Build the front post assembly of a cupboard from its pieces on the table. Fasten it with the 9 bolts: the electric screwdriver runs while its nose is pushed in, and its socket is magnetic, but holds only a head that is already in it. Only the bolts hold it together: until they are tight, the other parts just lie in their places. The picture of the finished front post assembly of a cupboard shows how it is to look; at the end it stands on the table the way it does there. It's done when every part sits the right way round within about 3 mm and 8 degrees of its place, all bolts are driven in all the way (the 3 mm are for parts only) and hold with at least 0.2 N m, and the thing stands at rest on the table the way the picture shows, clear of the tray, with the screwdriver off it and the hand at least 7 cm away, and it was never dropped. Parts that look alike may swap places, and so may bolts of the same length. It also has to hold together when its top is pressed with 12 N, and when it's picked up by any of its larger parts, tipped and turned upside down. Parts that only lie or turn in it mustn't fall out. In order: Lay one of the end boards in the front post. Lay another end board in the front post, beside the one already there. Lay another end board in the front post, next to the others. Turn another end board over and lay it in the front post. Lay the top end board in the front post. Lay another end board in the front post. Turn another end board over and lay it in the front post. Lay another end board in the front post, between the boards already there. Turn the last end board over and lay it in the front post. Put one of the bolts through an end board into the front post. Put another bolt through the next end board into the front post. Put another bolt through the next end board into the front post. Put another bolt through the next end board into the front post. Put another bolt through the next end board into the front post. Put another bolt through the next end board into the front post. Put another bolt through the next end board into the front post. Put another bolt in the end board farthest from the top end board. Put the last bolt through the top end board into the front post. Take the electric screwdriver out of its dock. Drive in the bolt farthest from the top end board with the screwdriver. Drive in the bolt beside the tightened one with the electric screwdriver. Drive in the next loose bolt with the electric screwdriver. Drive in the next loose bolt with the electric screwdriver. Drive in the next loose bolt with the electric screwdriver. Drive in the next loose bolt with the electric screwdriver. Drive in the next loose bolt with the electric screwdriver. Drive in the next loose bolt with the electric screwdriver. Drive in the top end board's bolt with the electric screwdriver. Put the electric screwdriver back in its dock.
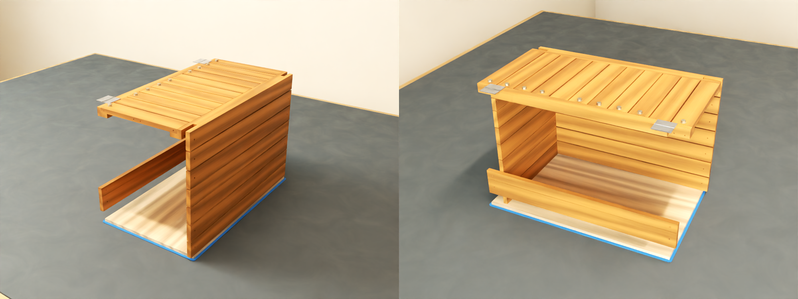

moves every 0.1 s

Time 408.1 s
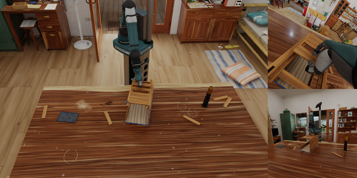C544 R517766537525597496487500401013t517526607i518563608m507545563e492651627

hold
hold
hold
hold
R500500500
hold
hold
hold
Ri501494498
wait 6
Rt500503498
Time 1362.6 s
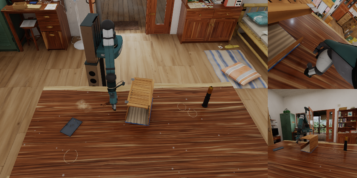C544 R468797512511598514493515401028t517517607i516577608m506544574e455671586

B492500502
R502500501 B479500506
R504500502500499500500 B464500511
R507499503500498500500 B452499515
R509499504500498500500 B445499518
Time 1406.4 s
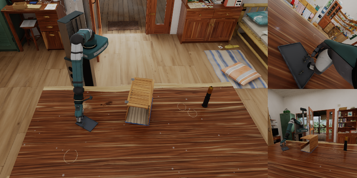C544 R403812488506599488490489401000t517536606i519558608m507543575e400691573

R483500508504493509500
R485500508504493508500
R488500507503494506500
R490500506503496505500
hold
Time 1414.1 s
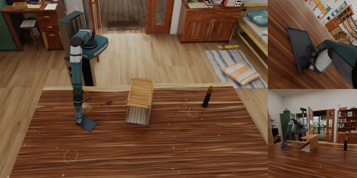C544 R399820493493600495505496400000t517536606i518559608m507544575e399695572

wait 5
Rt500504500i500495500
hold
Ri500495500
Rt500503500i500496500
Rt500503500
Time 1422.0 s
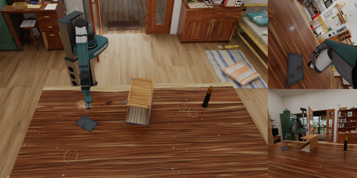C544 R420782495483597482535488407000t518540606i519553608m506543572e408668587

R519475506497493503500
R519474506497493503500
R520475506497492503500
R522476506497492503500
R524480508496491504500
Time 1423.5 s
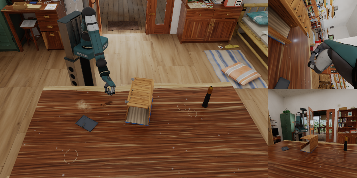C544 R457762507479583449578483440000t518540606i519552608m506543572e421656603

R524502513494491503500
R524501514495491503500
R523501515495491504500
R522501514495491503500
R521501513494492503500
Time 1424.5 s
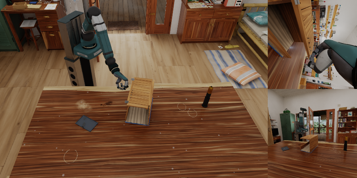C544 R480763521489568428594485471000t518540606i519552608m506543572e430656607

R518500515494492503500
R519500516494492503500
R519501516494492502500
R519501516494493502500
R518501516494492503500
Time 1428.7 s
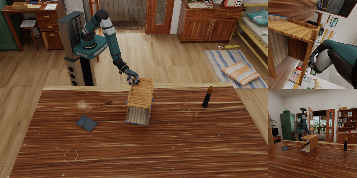C544 R502767539507547412600492504000t518540606i519552608m506543572e443662609

hold
hold
hold
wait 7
R501499499
hold
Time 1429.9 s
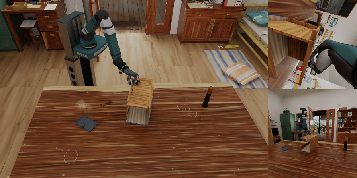C544 R502767539507547412600492504000t518540606i519552608m506543572e443662609

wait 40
R501499499
hold
hold
hold
hold
hold
hold
hold
hold
hold
hold
hold
hold
hold
hold
hold
hold
hold
hold
hold
hold
hold
hold
hold
hold
hold
hold
hold
hold
hold
hold
hold
hold
hold
hold
hold
hold
hold
hold
R500500499
hold
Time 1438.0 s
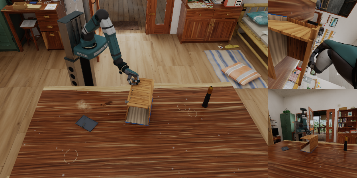C544 R502767538507547412600492504000t518540606i519552608m506543572e443662609

hold
hold
hold
hold
hold
hold
hold
hold
hold
hold
hold
hold
hold
hold
hold
hold
hold
hold
hold
hold
hold
hold
hold
hold
hold
hold
hold
hold
hold
hold
hold
hold
hold
R500500499
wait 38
R500500501
hold
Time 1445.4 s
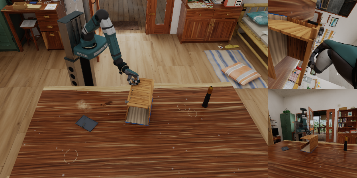C544 R502767538507547412600492504000t518540606i519552608m506543572e443662609

hold
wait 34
R499500501
R498500502
R497500502
hold
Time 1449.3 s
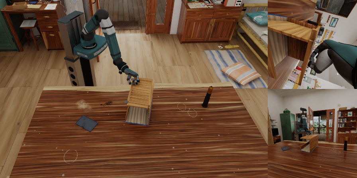C544 R502767539507547412600492504000t518540606i519552608m506543572e443662609

hold
hold
hold
hold
hold
hold
hold
hold
hold
hold
hold
hold
hold
hold
hold
hold
hold
hold
hold
hold
hold
hold
hold
hold
hold
hold
hold
hold
hold
hold
hold
R500501500
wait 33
R501499499
hold
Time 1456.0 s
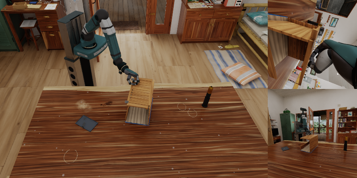C544 R502767538507547412600492504000t518540606i519552608m506543572e443662609

hold
hold
hold
hold
hold
hold
hold
hold
hold
hold
hold
hold
hold
hold
hold
hold
hold
hold
hold
hold
hold
hold
hold
hold
hold
hold
hold
hold
hold
hold
hold
hold
hold
R501499499
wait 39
R501500499
hold
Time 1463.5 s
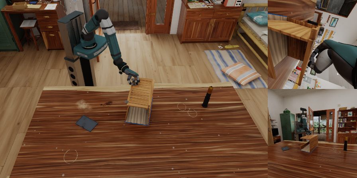C544 R502767538507547412600492504000t518540606i519552608m506543572e443662609

hold
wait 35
R498501502
R496501503
hold
hold
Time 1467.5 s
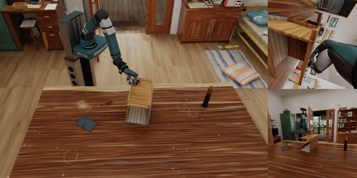C544 R501767539507547412600492503000t518540606i519552608m506543572e443662609

hold
hold
hold
hold
hold
hold
hold
hold
hold
hold
hold
hold
hold
hold
hold
hold
hold
hold
hold
hold
hold
hold
hold
hold
hold
hold
hold
hold
hold
hold
hold
hold
hold
hold
hold
hold
R501500500
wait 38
R499501500
hold
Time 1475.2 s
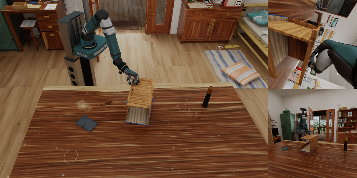C544 R502767539507547412600492504000t518540606i519552608m506543572e443662609

hold
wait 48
Ri500499500
Rt500498500i500502500
Rt500496500i500504500
Rt500492500i499509500
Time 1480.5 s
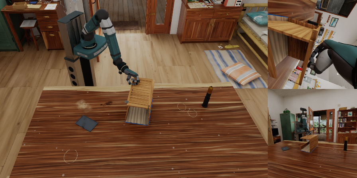C544 R502767539507547412600492504000t518537606i519555608m506543572e443662609

Rt500488499i498515500m500500501
Rt499490500m500500502
Rt499493500
hold
hold
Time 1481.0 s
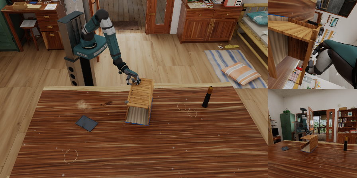C544 R501767539507547412600492504016t517525606i517569608m506543574e443662609

hold
hold
hold
hold
hold
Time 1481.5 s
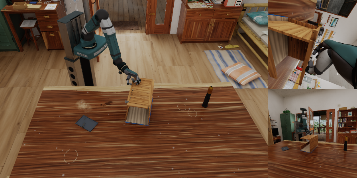C544 R501767539507547412600492504016t517525606i517569608m506543574e443662609

hold
hold
hold
hold
hold
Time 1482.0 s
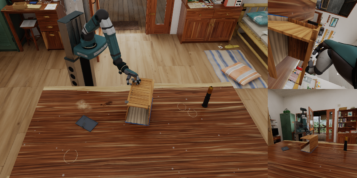C544 R501767539507547412600492504016t517525606i517569608m506543574e443662609

hold
hold
hold
hold
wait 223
R500494500
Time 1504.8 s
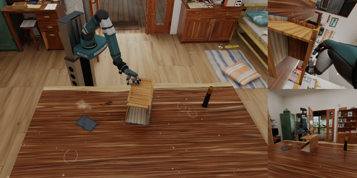C544 R501767539507547412600492504016t517525606i517569608m506543574e443662609

R499487499
R496484495501502500500
R493485490502503500500
R487490482503505499500
R481495475505508498500t500501501i500499500
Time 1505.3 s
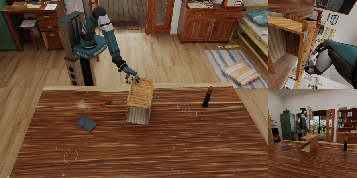C544 R498761535503549413600492499016t517525606i517569608m506543574e438658611

R474499467506510497500t500502500i500497499
R469500462507512497500t501505499i501494498m500500498
R466500461508513497500t501509497i501491497m500500497
R465497461507513497500t501509497i501492497m500500497
R463496462506513496500t500498501i499503501m500500502
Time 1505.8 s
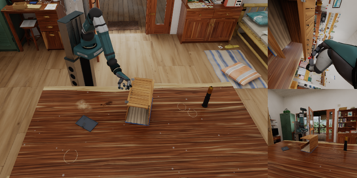C544 R482761516489560421596487477004t518533604i518560605m506543571e431658606

R460497464506513496500t500495502i499505502m500500502
R457498466506513496500m500500502
R455498468506513496500t500499501i500500501m500500502
R455499470506513496500t500501500i500498500m500500501
R455500471506513496500t500505498i501495498m500501498
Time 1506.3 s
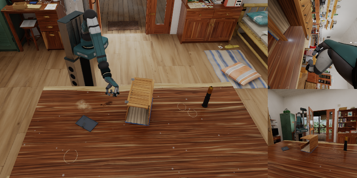C544 R459760500476570432587484453009t518529606i518565608m506543574e423659600

R454500473506513496500t500508497i501492497m500500497
R453499475505513496500t500500501i500500501m500500501
R452498477505513495500m500500502
R451498477505513495500t500497502i499503502m500501503
R451498478504513495500
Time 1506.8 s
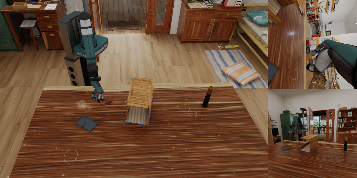C544 R434760487469579447571482432007t518531607i518563608m506543574e414661595

R452499480504512495500t500501500i500499500
R451499482504512495500t500502499i500497499m500500499
R449499483504513495500t500505498i501495498m500500497
R448500485504513495500t501508496i502492496
R448501487503513495500t501508496i502492496m500500497
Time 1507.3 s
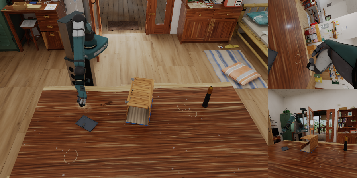C544 R407760479466586461551482416000t518536605i519558606m506544572e404663591

R448502490503513495500t501506498i501495498m500500497
R448504493503512495500t499495503i498505503m500500503
R448508494503512495500i498506504m500500502
R448514494503512495500m500500502
R450521494502512495500m500500502
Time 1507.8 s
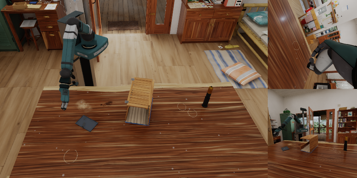C544 R380764476467591474528483406001t517535606i518559608m506544572e394668587

R452525495502511496500
R454528498502511496500
R455529501501511496500
R456528502501511496500
R457528502501510496500
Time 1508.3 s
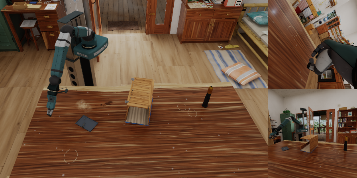C544 R356779476471594484507485401002t517534606i518560608m506543574e383680581

R457528503501510496500
R456528504501511496500
R456527506501511495500
R456527508501511496500
R458525509501510496500
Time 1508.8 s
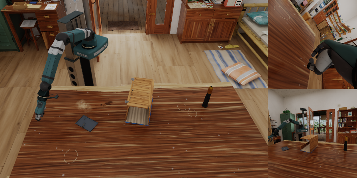C544 R334794479477597491486488402002t517534606i518560608m506543574e372693578

R462523509501509497500
R470518508500507498500
R478513506500505498500
R487507503500503499500
hold
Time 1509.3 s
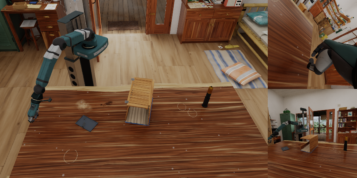C544 R320803482481598494474489404002t517534606i518560608m506543574e365702578

hold
hold
hold
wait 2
B499500502
R504500499500499500500 B494500509
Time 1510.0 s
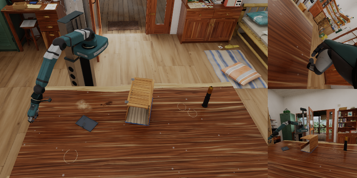C544 R320803482480598494475489404002t517534606i518560608m506543574e365702578

R513500496500498500500 B487500520
R522499494500496500500 B480499531
R528499493500495500500 B474499541
R530500493500495500500 B468499550
R528500495500496500500 B462498559
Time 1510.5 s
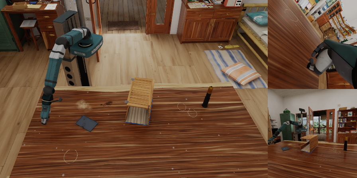C544 R347803478482598490496489401002t517534606i518560608m506543574e370701580

R528500497500496499500 B458497567
R526500499500496500500 B454497572
R521500501500497500500 B451497574
R515499502500498500500 B449496578
R512499502500498500500 B449496580
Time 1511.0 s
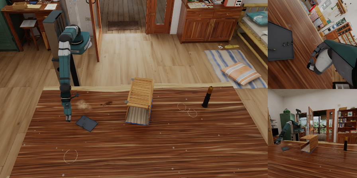C544 R387803485486598485530489405002t517534606i518560608m506543574e374699587

R509501502 B449496579
R503501500 B450496576
R498501499 B452496574
R494500497500501500500 B456497568
R490500494500502500500 B460497561
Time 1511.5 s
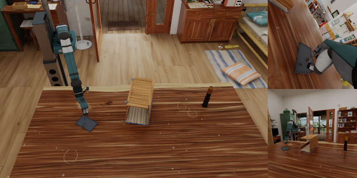C544 R410803499491598482554489417002t517534606i518560608m506543574e371699595

R485500491500503500500 B465498554
R483500489500503500500 B470498545
R480500487500504500500 B477499535
R478500485500504500500 B484499525
R475500484500505500500 B491499515
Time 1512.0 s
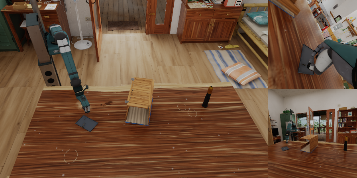C544 R410803502492598481560490421002t517534606i518560608m506543574e364701596

R475500484500505500500
R477500486500504500500
R483500490500503500500
R490500494
R495500497
